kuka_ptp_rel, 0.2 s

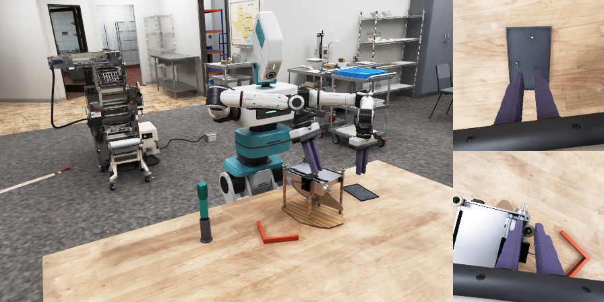R joints 117 29 -110 88 -81 68 41, 589 -113 239, 37 10 -92, 28 -96 1, 19. L joints 88 48 -90 98 -91 89 50, 481 241 107, 0 0 -100, -1 -100 0, 16. Torso joints 312. Base. Camera 1533 -942 768, -85 41 -34, 45 89 -5

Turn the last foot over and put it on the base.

R: PTP_REL {A1 -1.00, A2 -0.33, A3 0.36, A4 -1.72, A5 0.68, A6 -0.36, A7 -1.21}
R: GRIP(0.3)
